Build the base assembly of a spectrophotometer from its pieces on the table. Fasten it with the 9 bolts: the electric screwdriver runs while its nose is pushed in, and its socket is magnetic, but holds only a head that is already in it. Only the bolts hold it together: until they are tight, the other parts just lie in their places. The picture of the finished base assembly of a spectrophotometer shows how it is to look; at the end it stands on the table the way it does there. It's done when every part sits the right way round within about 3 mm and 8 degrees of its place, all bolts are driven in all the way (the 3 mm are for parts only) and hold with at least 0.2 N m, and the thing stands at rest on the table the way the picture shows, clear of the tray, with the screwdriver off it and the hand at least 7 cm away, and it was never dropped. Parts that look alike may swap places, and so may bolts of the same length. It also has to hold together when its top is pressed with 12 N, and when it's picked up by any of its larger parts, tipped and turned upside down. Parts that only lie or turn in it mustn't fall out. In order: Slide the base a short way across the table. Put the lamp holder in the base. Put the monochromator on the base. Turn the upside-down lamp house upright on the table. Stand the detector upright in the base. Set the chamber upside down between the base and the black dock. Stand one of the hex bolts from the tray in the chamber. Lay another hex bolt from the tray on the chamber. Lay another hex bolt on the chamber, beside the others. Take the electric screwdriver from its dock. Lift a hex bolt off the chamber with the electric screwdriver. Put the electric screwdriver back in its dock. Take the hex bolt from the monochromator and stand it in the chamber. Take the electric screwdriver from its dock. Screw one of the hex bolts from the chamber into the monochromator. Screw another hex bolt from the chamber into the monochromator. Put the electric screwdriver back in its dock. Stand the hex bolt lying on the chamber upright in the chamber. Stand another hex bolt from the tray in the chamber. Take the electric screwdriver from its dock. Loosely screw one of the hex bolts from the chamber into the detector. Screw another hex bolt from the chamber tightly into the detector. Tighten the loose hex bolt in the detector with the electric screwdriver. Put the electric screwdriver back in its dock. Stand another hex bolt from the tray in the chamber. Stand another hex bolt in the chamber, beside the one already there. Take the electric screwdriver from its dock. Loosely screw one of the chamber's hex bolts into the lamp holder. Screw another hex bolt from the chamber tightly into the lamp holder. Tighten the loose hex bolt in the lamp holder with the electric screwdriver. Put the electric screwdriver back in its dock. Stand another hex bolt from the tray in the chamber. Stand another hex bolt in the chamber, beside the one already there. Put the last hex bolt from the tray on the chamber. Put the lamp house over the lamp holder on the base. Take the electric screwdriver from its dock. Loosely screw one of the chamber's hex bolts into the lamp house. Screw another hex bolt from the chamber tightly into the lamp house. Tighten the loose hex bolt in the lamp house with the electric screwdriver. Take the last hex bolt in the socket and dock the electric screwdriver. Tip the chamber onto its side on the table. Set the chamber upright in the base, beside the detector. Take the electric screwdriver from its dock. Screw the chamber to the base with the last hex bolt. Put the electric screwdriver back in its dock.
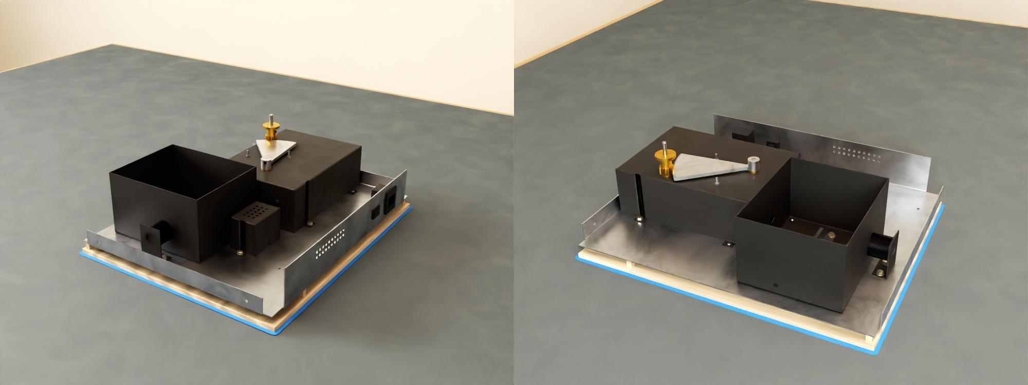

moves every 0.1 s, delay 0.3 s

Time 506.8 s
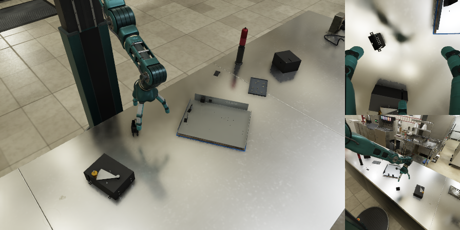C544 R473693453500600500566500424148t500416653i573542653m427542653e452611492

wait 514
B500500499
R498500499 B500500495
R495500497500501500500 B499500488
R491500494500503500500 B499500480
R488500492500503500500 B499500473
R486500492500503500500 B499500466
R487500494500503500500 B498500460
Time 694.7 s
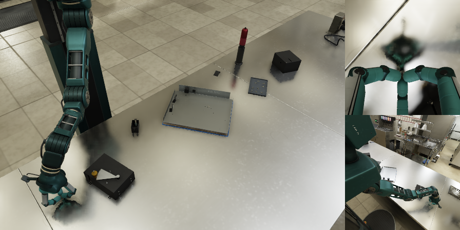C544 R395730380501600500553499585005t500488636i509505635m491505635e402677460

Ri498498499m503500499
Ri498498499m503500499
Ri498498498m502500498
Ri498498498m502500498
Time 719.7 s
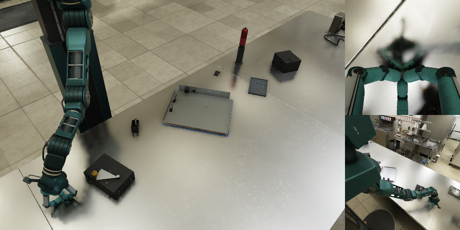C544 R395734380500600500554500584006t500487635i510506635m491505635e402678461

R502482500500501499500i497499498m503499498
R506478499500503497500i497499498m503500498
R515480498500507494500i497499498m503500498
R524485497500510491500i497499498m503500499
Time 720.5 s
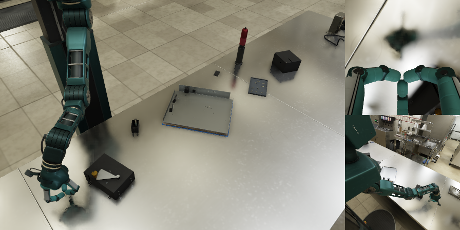C544 R404722378513599499565492576006t500488635i509505635m491505635e405674457

R531490499501513489500i497499498m503500498
R531490499501512489500i497499498m503500498
R531490500500512490500i497499498m503500499
R531492502500513490500i497499498m503500499
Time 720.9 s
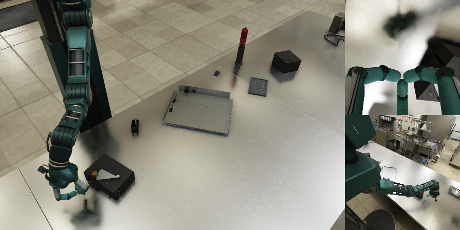C544 R418718377527596495576481562006t500488635i509505635m491505635e408670455

R531493503500513490500i497499498m503500499
R532494504501513491500i497499498m503500498
R532495505501513491500i497499498m503500498
R533496505501513491500i497499498m503500498
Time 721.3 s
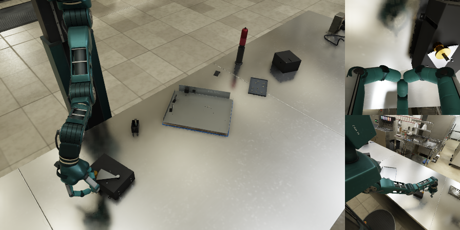C544 R431714377540591488583470547006t500488635i509505635m491505635e412669456

R533497506501513491500i497499498m503500498
R532497507501513491500i497499498m503500498
R532498508501513491500i497499498m503500498
R532499508501513491500i497499498m503500498
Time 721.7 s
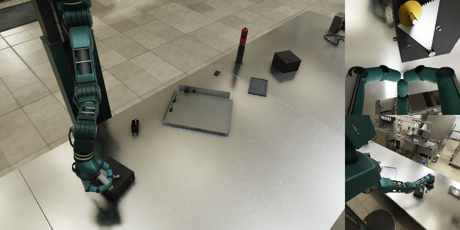C544 R446712378548585480586458529006t500488635i509505635m491505635e418671457

R531499508501513491500i497499498m503500498
R531500508501513491500i497499498m503500498
R530501509501513490500i497499498m503500498
R529502511502513490500i497499498m503500498
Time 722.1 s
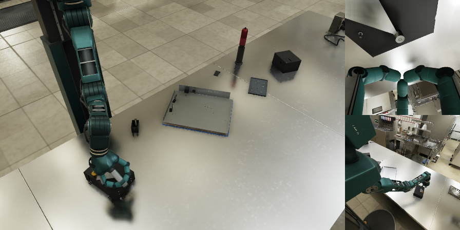C544 R460711381554579471584447512006t500488635i509505635m491505635e423673461

R528501511501513490500i497499498m503500498
R527502511501513491500i497499498m503500498
R526503512502513490500i497499498m503500498
R525503513502513490500i497499498m503500498
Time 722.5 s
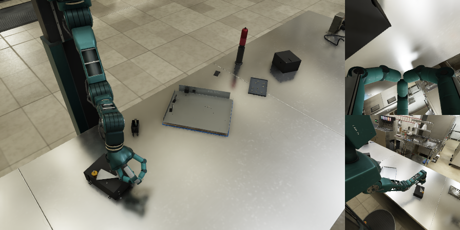C544 R473711385558571460576435495006t500488635i509505635m491505635e427677465

R524504514502513491500i497499498m503500498
R523505515502513491500i497499498m503500498
R523506515502513491500i497499498m503500498
R522506516502513491500i497499498m503500498
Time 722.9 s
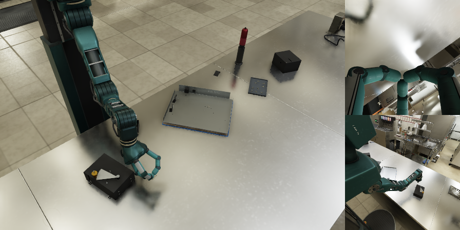C544 R484712390559564450563425479006t500488635i509505635m491505635e431681471

R521506516503513492500i497499498m503500499
R520506517504513492500i497499498m503500499
R520505518504514492500i497499498m503500499
R520504519504514492500i497499498m503500498
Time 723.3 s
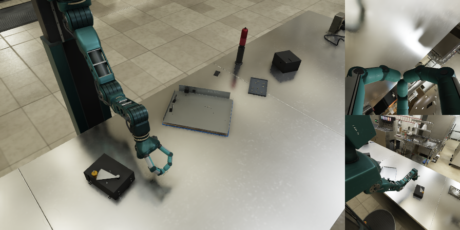C544 R494715396555558440548419466006t500488635i509505635m491505635e434685477

R520504519504513493500i497499498m503500498
R519504520505513493500i497499498m503500498
R519504521505514493500i497499498m503500498
R519504521505514494500i497499498m503500498
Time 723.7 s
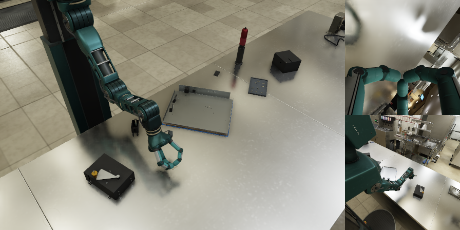C544 R502717403549556433530417453006t500488635i509505635m491505635e438687483

R518504522506514494500i497499498m503500498
R517503522506513494500i497499498m503500498
R517503523506513494500m503500498
R517502523506513494500m503500498
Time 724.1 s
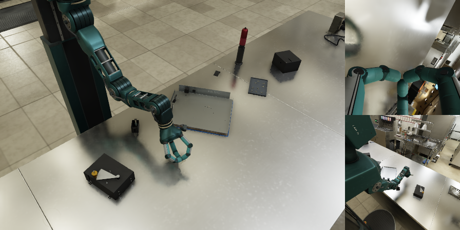C544 R510719412539557428511419442006t500488635i509505635m491505635e443687488

R516502524507513494500m503500498
R515502525507513494500m503500499
R515501525507514494500m503500499
R514501526508513495500m503500499
